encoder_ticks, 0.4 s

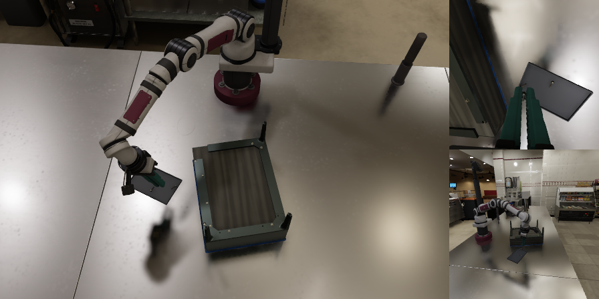R joints 29 64 46 -19 100 123, 462 -200 92, -10 28 -95, -11 -96 -27, 6. Camera 981 36 1108, -54 -5 -84, -8 100 0
2376,2779,2573,1829,3185,3451,6

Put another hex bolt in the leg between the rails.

2368,2738,2622,1960,3191,3283,0
